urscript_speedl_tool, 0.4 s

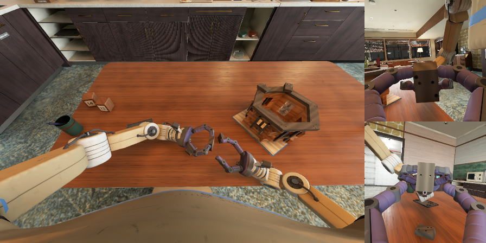R 147 432 172, -86 -38 34, 39 -5 92, 55, tips 0 -36 146, 0 35 147. L 108 393 188, 84 -39 -38, -40 5 -92, 28, tips 0 23 129, 0 -22 130. Base. Head 0 55. Camera 581, 0 82 57, 100 0 0

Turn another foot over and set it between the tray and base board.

speedl(in_tool([0.000, -0.001, 0.005, 0.00, 0.00, 0.00]), a=5) # right
rq_move(143) # right
set_thumb([0.000, 0.000, 0.000]) # right
set_index([0.000, 0.000, 0.000]) # right
speedl(in_tool([0.000, 0.000, 0.000, 0.00, 0.00, 0.00]), a=5) # left
rq_move(228) # left
set_thumb([0.000, 0.000, 0.000]) # left
set_index([0.000, 0.000, 0.000]) # left
set_base([0.000, 0.000, 0.000])
set_head([0.00, 0.00])
